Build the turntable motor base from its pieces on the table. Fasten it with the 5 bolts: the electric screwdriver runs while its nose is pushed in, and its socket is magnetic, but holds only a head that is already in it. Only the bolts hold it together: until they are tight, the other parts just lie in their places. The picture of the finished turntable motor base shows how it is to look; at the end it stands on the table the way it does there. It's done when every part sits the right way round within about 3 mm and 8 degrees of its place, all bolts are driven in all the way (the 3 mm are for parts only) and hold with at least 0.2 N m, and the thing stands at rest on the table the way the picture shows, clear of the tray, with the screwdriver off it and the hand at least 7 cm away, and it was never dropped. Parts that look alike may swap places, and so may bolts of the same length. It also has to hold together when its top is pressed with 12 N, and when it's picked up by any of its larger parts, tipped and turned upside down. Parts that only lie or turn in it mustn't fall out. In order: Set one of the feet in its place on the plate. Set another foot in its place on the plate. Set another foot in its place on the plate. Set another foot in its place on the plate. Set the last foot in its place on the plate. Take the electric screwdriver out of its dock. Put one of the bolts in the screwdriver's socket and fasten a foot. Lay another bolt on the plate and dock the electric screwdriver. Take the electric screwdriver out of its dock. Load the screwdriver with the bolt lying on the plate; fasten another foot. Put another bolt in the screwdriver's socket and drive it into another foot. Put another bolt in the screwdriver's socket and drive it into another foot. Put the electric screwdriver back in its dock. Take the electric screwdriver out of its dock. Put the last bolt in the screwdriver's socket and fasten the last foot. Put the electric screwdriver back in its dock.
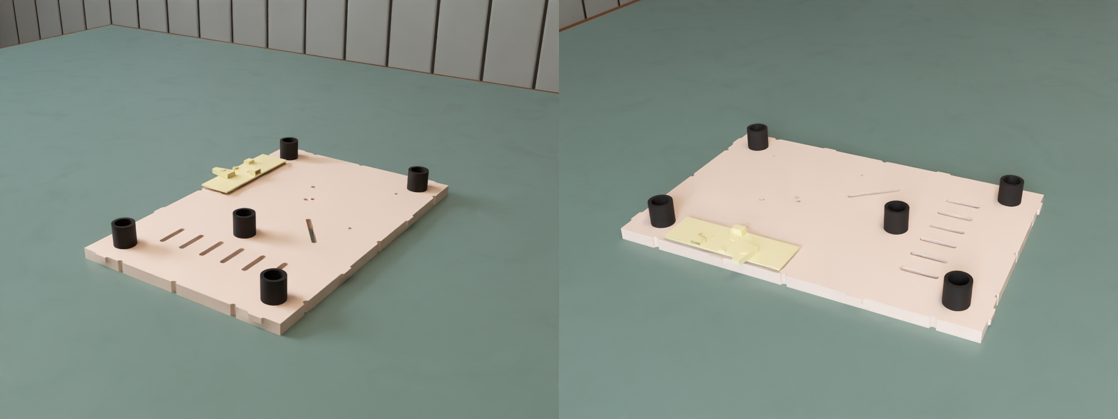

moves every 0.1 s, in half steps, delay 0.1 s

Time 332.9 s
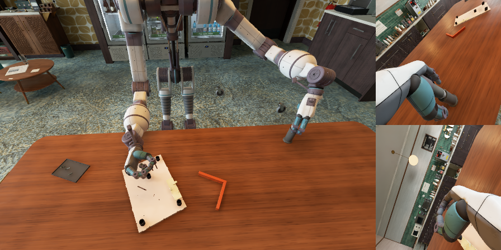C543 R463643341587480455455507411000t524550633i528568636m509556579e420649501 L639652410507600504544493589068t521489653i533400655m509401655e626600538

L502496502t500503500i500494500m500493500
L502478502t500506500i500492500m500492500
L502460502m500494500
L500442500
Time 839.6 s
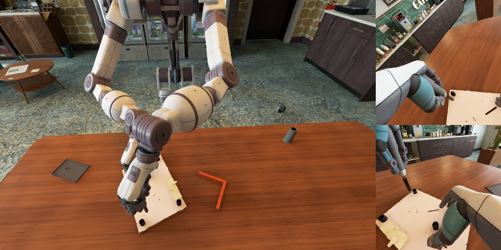C543 R448670352542586470427513433061t522502653i522613655m509554592e367624472 L460639311507600502546495588016t523462653i534419654m508430652e537592424

L493500493
L493500491
L490500489498500498500
L493500491
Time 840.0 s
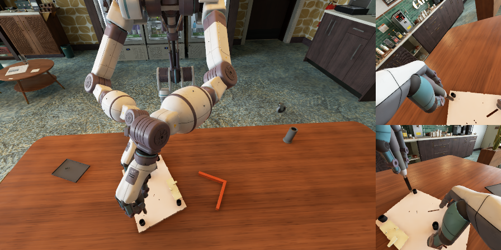C543 R448670352542586470427513433061t522502653i522613655m509554592e367624472 L459640309508600502546495588016t523462653i534419654m508430652e534591423

L493500491
L495500491
L495502491
L493500491
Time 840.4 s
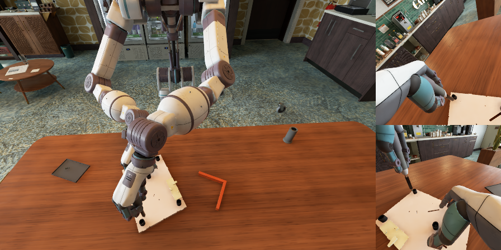C543 R448670352542586470427513433061t522502653i522613655m509554592e367624472 L458641307508600502546495589016t523462653i534419654m508430652e532590422

L493500491
L493500491
L495500491
L495502491
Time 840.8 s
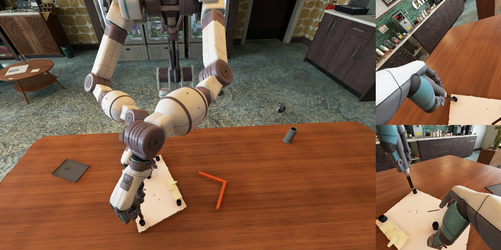C543 R448670352542586470427513433061t522502653i522613655m509554592e367624472 L456641305508600502546495589016t523462653i534419654m508430652e529588421

L495504493
L497508496
L498508498
L500508500
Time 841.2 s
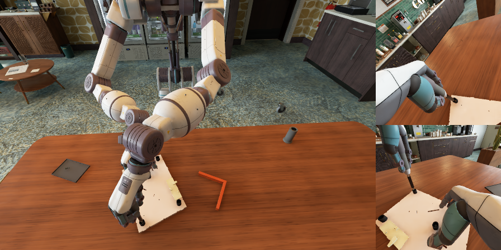C543 R448670352542586470427513433061t522502653i522613655m509554592e367624472 L456643304508600502546495589016t523462653i534419654m508430652e527588421

L500510502
L502510502
L500508500
L500504500
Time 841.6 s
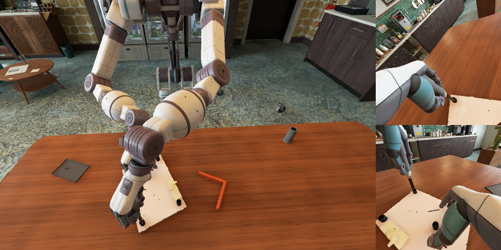C543 R448670352542586470427513433061t522502653i522613655m509554592e367624472 L456645304508600501546495589016t523462653i534419654m508430652e527588421

hold
L500502500
hold
L500502500
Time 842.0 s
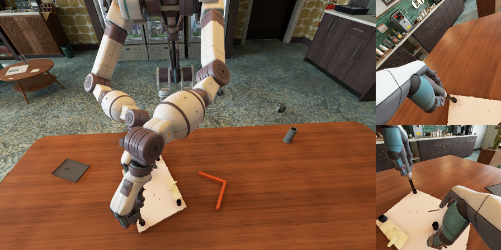C543 R448670352542586470427513433061t522502653i522613655m509554592e367624472 L456646304508600501546495589016t523462653i534419654m508430652e526589421

L500498500
hold
hold
hold
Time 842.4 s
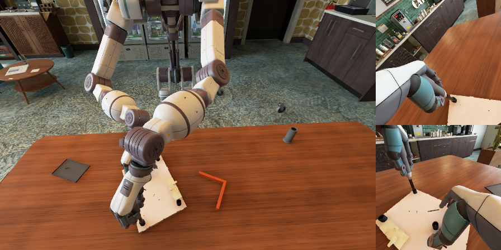C543 R448670352542586470427513433061t522502653i522613655m509554592e367624472 L456646304508600501546495589016t523462653i534419654m508430652e526589421

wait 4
L500502500
L498506500
L498512500m500506498
L498514500
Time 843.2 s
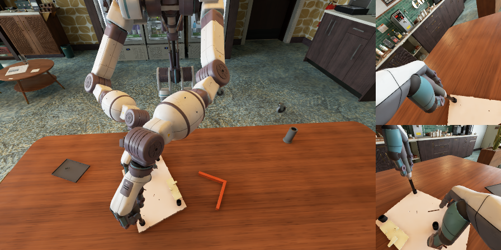C543 R448670352542586470427513433061t522502653i522613655m509554592e367624472 L455646304508600501546495589016t523462653i534419654m508430652e526588421

hold
hold
L500506498
L499496496
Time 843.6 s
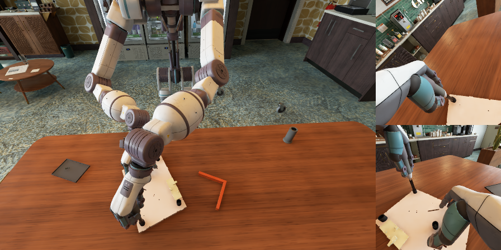C543 R448671352542586471427513433061t522502653i522613655m509554592e367624472 L455648304508600502546495589016t523462653i534419654m508430652e525589422

L502500498
L502506502
L503506504
L503508504
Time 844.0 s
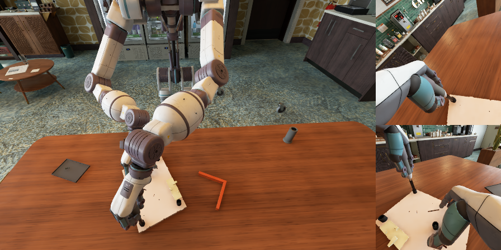C543 R448670352542586470427513433061t522502653i522613655m509554592e367624472 L455648304508600501546495589016t523462653i534419654m508431652e525589422

hold
L500506502
L498506500
hold
